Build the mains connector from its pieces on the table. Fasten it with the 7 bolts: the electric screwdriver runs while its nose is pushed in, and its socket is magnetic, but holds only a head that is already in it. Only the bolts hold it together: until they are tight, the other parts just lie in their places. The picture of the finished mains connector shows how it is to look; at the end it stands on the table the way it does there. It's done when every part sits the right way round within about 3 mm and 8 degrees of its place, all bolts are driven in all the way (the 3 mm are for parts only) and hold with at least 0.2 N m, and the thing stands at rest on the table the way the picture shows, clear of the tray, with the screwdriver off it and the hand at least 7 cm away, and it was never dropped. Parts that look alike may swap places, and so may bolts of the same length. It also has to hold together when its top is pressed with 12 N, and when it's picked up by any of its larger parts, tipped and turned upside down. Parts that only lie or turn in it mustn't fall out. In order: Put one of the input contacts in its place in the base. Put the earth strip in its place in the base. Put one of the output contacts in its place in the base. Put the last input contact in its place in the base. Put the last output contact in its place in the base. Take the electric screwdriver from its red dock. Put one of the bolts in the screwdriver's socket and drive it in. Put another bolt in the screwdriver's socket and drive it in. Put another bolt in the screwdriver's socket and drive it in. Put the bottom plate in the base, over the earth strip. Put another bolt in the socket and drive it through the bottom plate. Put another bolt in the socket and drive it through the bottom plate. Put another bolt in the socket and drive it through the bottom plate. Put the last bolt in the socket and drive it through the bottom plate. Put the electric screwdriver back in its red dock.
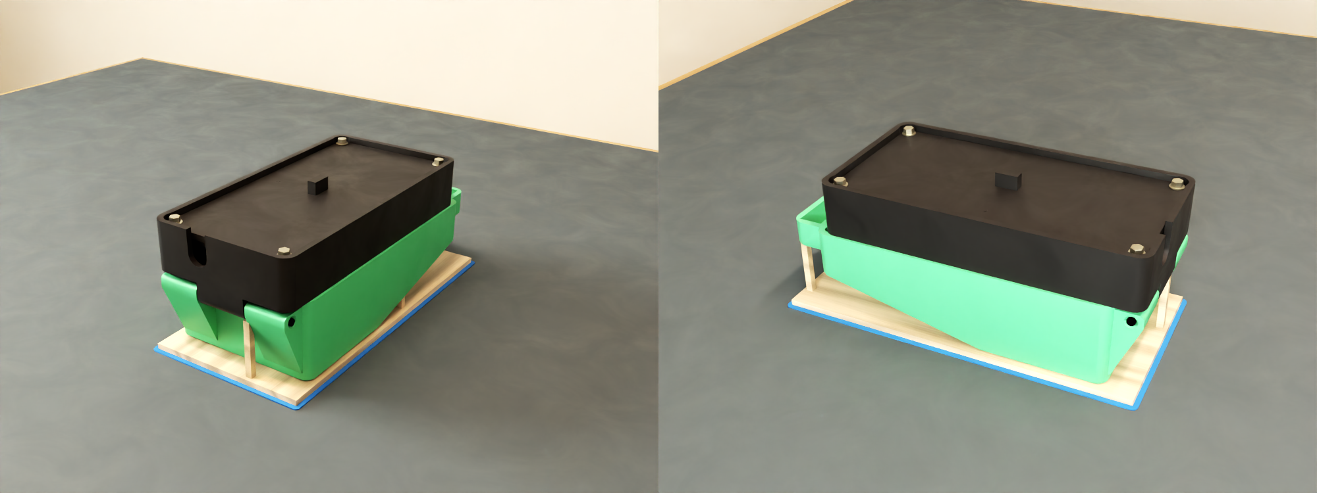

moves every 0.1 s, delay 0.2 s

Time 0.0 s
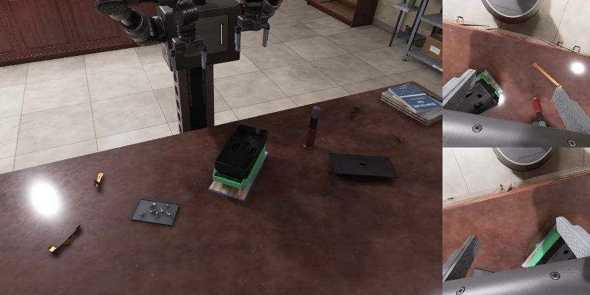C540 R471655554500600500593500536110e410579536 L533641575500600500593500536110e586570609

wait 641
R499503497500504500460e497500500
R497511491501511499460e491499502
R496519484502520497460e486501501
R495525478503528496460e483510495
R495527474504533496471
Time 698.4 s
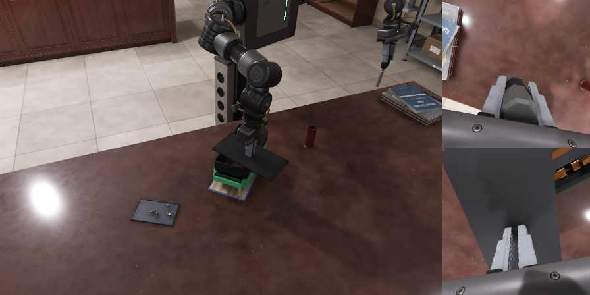C540 R529686461497600502561500579007e499603511 L675652570512597479415499448029e675577644

hold
L500500501500499500500
hold
hold
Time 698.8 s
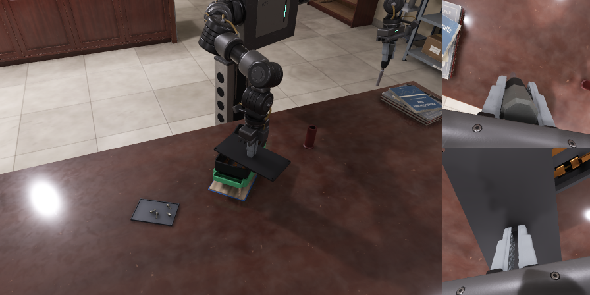C540 R528687461498600502561500579007e499603511 L675652570512597480415500447029e675577644

hold
hold
hold
hold
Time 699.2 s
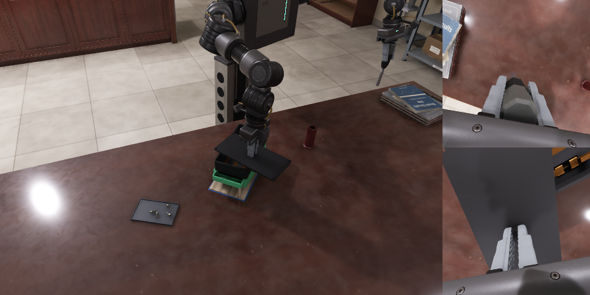C540 R529687461498600502561500579007e499603511 L675652570512597480415499447029e675577644

hold
hold
hold
hold
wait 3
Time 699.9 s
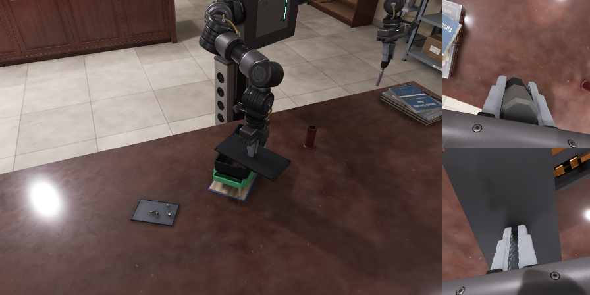C540 R529687461498600502561500579007e499603511 L675652570512597480415499447029e675577644

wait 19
R500499501500499500500
R503499506500491500500
R507499513500480499500
R509498518500471499500
R508498518500467498500
R508498517501466499500
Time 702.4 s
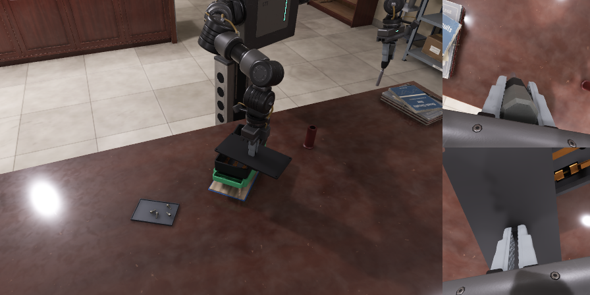C540 R530687464498600502547499588007e496602511 L675652570512597480415499447029e675577644

R506500516501465499500
R507499515500465499500e494492502
R506499514500465499500
R507499514500465499500
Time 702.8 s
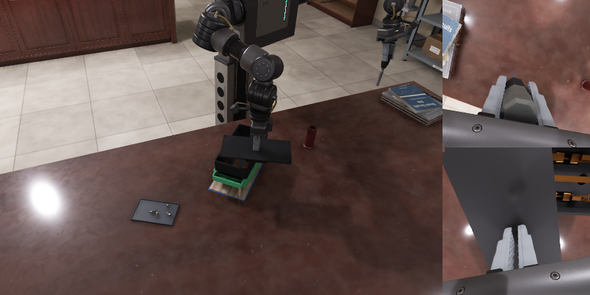C540 R533687471498600501500499600007e493599512 L675652570512597480415499447029e675577644

R506499514500465499500
R507500514500466499500
R507500514500466499500e498492502
R507502515500466499500
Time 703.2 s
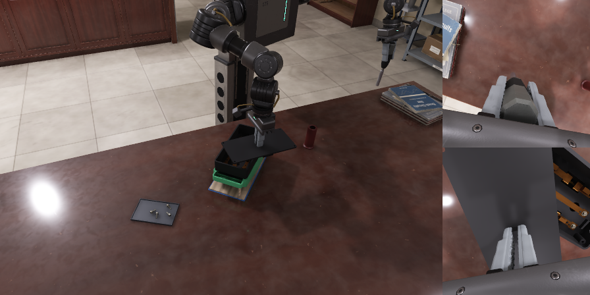C540 R536687476499600500453499588007e491597512 L675652570512597480415499447029e675577644

R508504516500465499500
R508506516500468499500e498505499
R508506515500473500500
R504505510500483500500
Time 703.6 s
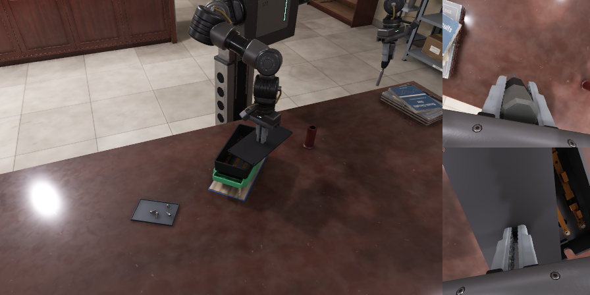C540 R539688482501600500418500557007e490596513 L675652570512597480415499447029e675577644

R502502505
hold
hold
hold
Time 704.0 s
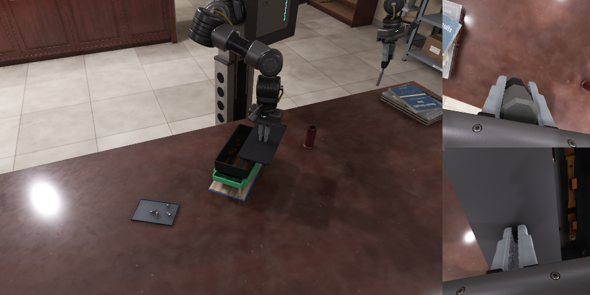C540 R541690485501600500408501539007e490597513 L675652570512597480415499447029e675577644

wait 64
R495499503
R486499507
R474499512
R464500516
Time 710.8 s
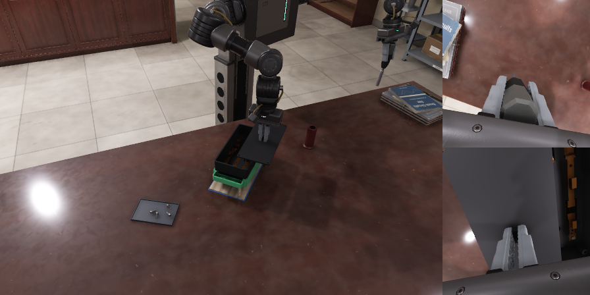C540 R540690486501600500408500539007e488597513 L675652570512597480415499447029e675577644

R462505517
R467512514
R479516508
R491517503500501501500
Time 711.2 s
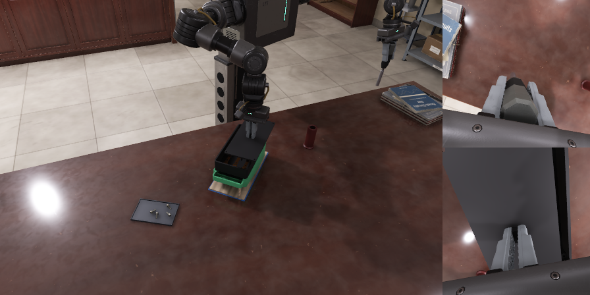C540 R526691492501600500408501539007e473600516 L675652570512597480415499447029e675577644

R498515501
R500511501
R500508501
R500505501e498508499
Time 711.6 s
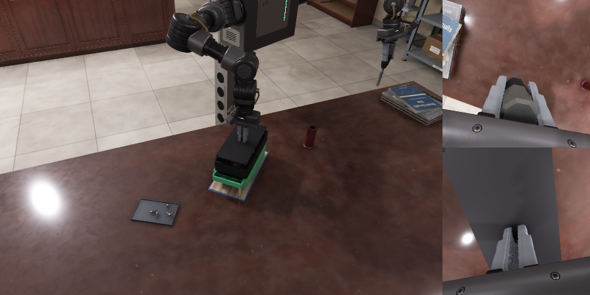C540 R523698493500600500408500540007e472603516 L675652570512597480415499447029e676577644

R500504500
R500504500
R500504500
R500502501
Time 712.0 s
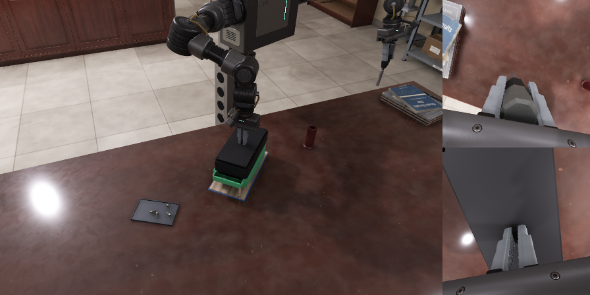C540 R523701493500600500408500540007e472606515 L675652570512597480415499447029e676577644

R500501501
R500501501500500499500
hold
hold
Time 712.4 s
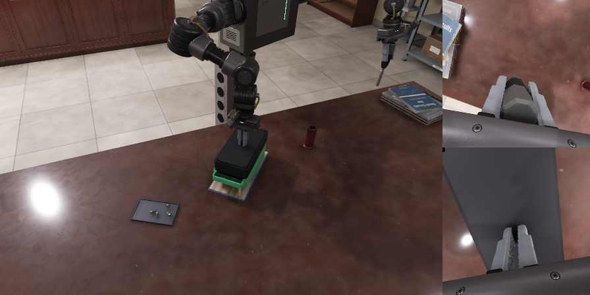C540 R523702493499600499408500540007e472606515 L675652571512597480415499447029e676577644

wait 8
R501499500
R502498500
hold
hold
R501499500
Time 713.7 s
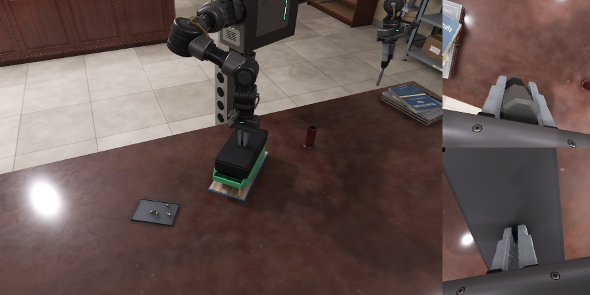C540 R523701493500600500408500540007e472606515 L675652570512597480415499447029e676577644

R501501499
R501502499
R501503500
R501503500
R501502500
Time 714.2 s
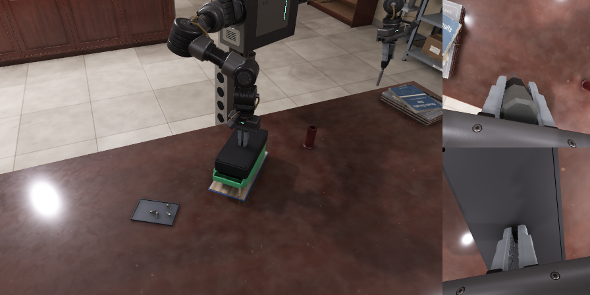C540 R523702493500600500408500540007e473606515 L675652570512597480415499447029e676577644

R501502500
R501502500
R501502500
hold
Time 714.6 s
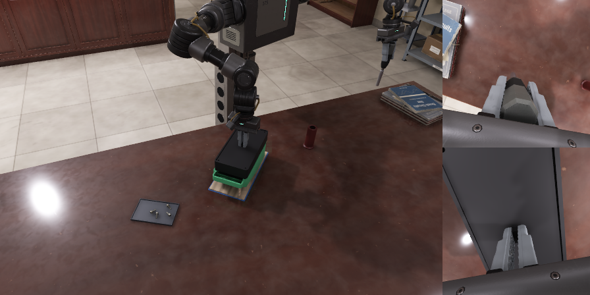C540 R523703493500600500408500540007e473607515 L675652570512597480415499447029e676577644

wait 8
R501499500
R500500500500500500515
R500500501500500500513
hold
hold
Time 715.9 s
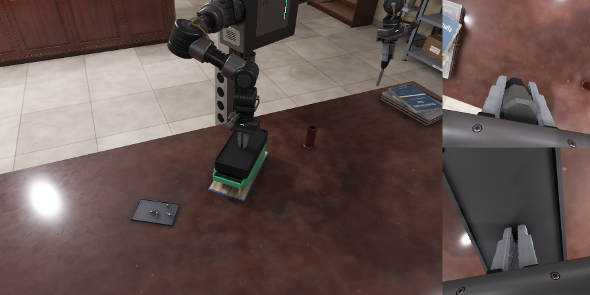C540 R523704493500600500408500540012e473607515 L675652571512597480415499447029e676577644

R500498500
R500493500
R500487500
R499478501
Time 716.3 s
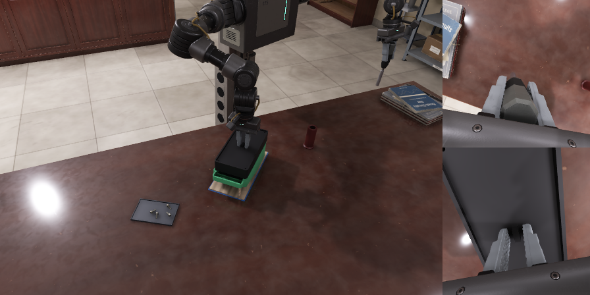C540 R523703493500600500408500540020e473607515 L675652570512597480415499447029e676577644

R499472502500500500530
R499473501
R500479500
R500489500500500500500
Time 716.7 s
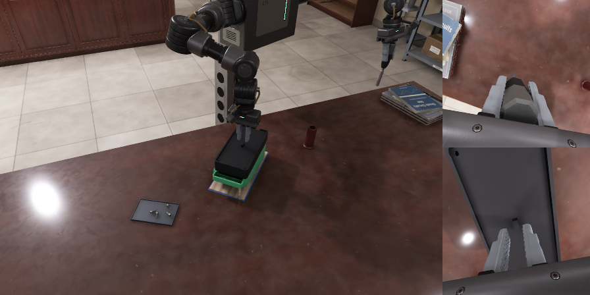C540 R523693494501600500408501540033e470603516 L675652571512597480415499447029e676577644

hold
hold
hold
hold
hold
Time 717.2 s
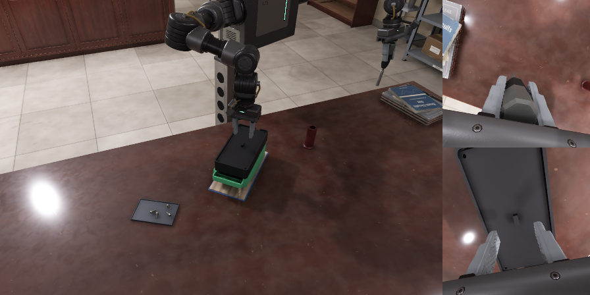C540 R523691493501600500408501540050e470602516 L675652570512597480415499447029e676577644

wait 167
R502499500500499500492
R510496499500497500500 L500495501
R521492497500493500500 L500491501e495492502
R534488496500488500500e532486493 L500489500
R543484495500483500500 L500490500e493488501
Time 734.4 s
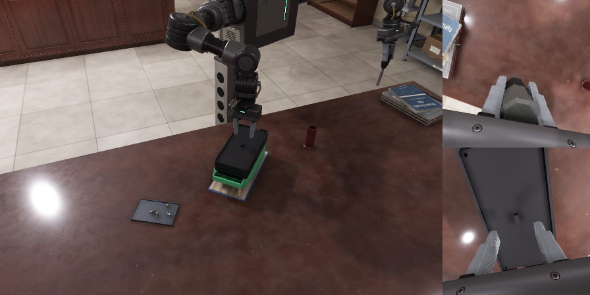C540 R525690493501600500407501537043e474601515 L675651571512597480415499447029e675576645

R548482495500479500500 L500490500
R549483494500476500500 L501490501e493488502
R547485494500475500500 L500488501
R545486494499473500500 L500487501e492487503
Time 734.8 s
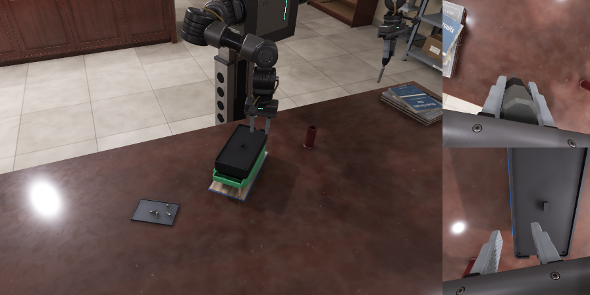C540 R542684491500600500401500513042e491595513 L675648570512597480415499447029e673571645

R544486495499473500500 L499486501
R544484495500473499500 L499486500
R545483495500472499500 L499485500
R545484495500473500500 L500486500
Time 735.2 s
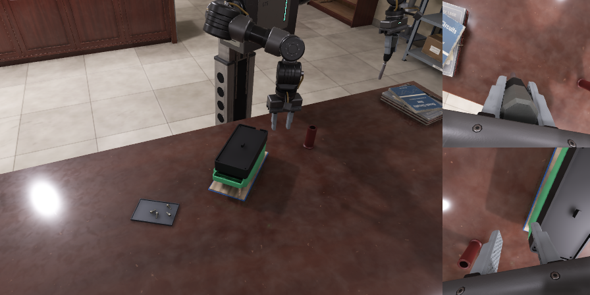C540 R560678489500600500403500477042e509590514 L675643571512597480415499447029e670567646

R546485495500474500500 L500488500
R547484495500476500500 L500491501
R544485495499480500500 L500492501
R539486495499484500500 L500492501
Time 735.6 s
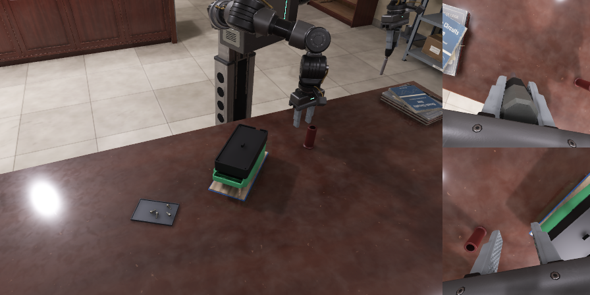C540 R579672487500600501418501443042e530587519 L675638570512597480415499447029e669565646

R530489497499489500500 L499492500
R522491498500493499500 L499493500
R512496499
L499497500
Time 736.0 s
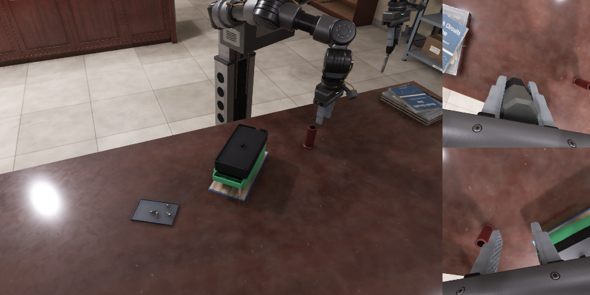C540 R593667485500600500431500428042e546587526 L675636571512597480415499447029e668564646

R500500500
hold
hold
hold
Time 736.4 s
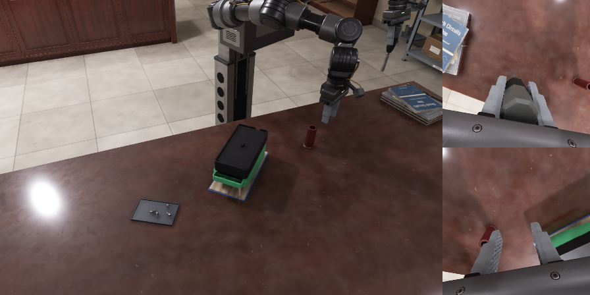C540 R595666485501600500432501427042e548588527 L675635570512597480415499447029e668564646

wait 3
B500500502
R503500501500499500500 L501499503 B499500507
R510500504500498500500 L505499509500498500500 B497500516
R518499508500497500500 L509498516500497500500 B495500525
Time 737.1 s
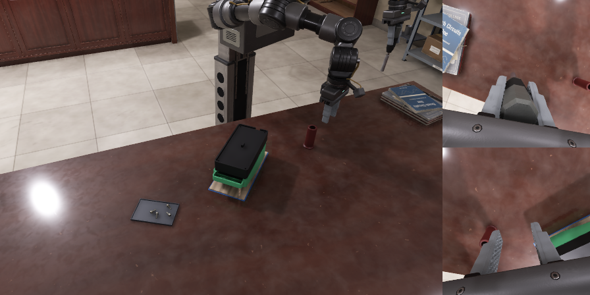C540 R596666485501600500433501426042e549588527 L676635571512597480416499446029e668564648

R524498511499496500500e523502515 L512498522500496500500 B494500534
R526498513499496501500 L512499524500496500500 B493500542
R524499512499496500500 L511499523500496500500 B492500550
R522499512500496500500 L509499521500496500500 B491500556
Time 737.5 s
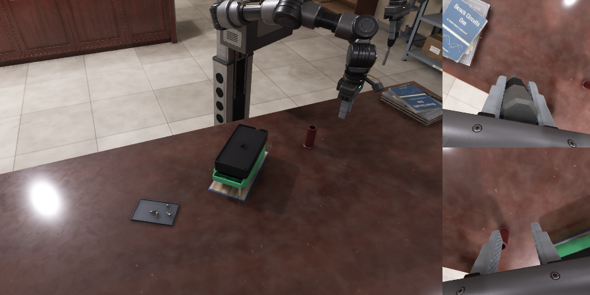C540 R619666496500600500444501417042e568589536 L685635593515597482424500435029e669564667

R519499511500496500500 L506498519500496500500 B490499562
R518500512500496500500e520513520 L505498518500497500500 B488499568
R515500517500497499500e509502511 L504498519500497500500 B487499573
R496522545506492507500e528544535 L502499518500497500500 B487499578
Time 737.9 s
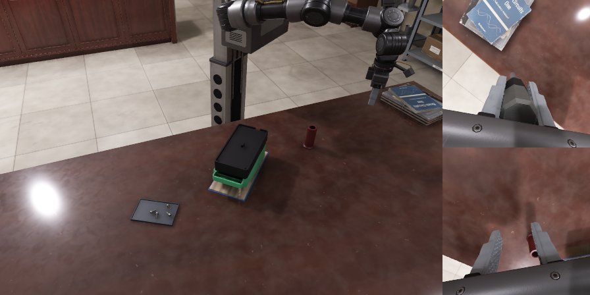C540 R651666521500600501464501407042e593593554 L694635630519597486441500420029e665564699

R508499514499497499500e514520519 L500499516500497500500 B487499583
R516494508499499494500e509516517 L500499513500498500500 B486499584
R516484503501502494500e484458479 L500499511500498500500 B485499586
R474526538506493511500e507522520 L496496505 B485499586
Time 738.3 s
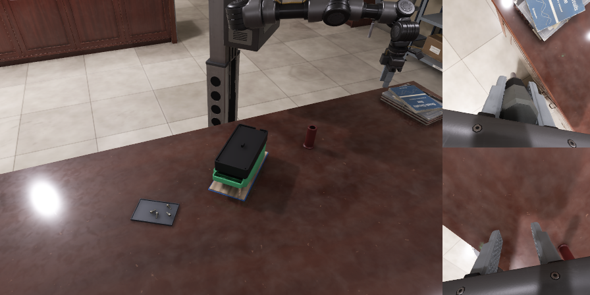C540 R679666561502600501491501400042e615600581 L693635677521597491465499407029e648564737

R493497510503501501500e503509510 L496498504 B485499588
R469531530503489511500e506535526 B486499586
R493502503501499503500 L501500501 B486499584
R492490511509508494500e473410427 L500499495 B486499583
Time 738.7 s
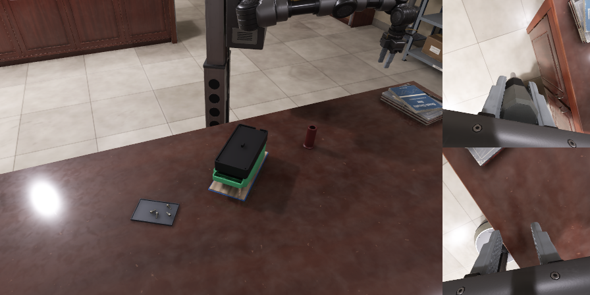C540 R690669608495600503520504402042e628602610 L678635720523597497489499401029e620564767

R541461467498510484500e500475479 L501497494e500497495 B487499578
R520479478501506491500e500480478 L500496488500501499500 B488499572
R509489483502505497500e500483480 L505497487501502500500 B488499569
R501500482500503500500e500470467 L507501489500503500500 B490499562
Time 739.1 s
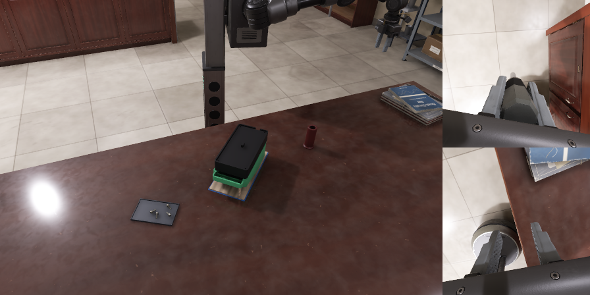C540 R699666644501600502538502407042e634599631 L657634751524597502512499401029e590563784

R505500479498502499500e503504493 L509501488500503500500 B491499556
R504498478499503499500e504501490 L510499485500503500500 B492499549
R500500479500503500500e505494481 L511498484500503500500 B493499541
R500499474500504500500 L512499482500503500500 B494499533
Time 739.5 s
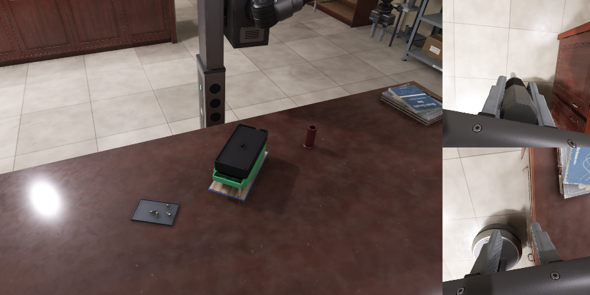C540 R699666666500600500549500413042e636595644 L642635768523597505524499403029e570563790

R500500472500504500500 L513498480500504500500 B496499525
R500500472500504500500e506488469 L515499480501504500500 B497499516
R501500472500504500500 L516499481500504500500 B499499508
R500501474500504501500 L515500482500504500500 B496499502
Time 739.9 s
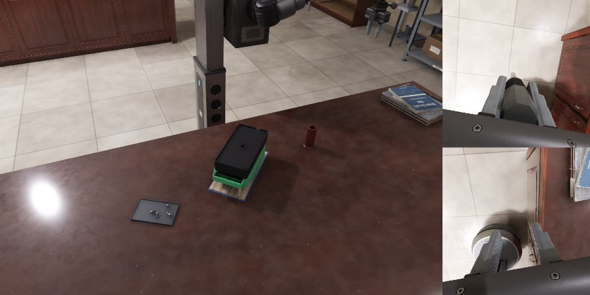C540 R697666670501600500551500414042e639590640 L637635771523597506527499404029e564563788

R500500477501504501500 L512498484500504500500 B490499500
R498499484 L506499489 B481500499
R496496489500501499500 L501497492500501499500 B472500497
R496496493500501499500 L499496495500501499500 B463500496
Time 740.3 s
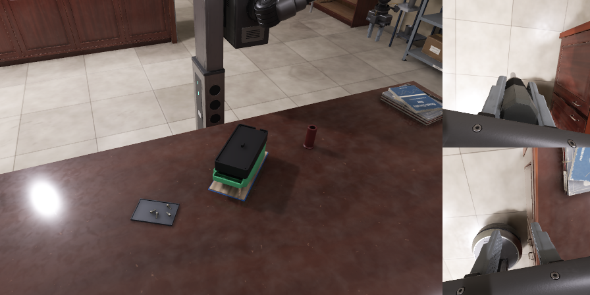C540 R694667661499600501548501412042e638587630 L639635765522597505523500403029e564563782

R496497496 L498496496 B455500496
R498499497 B448500496
B443500497
B438500497
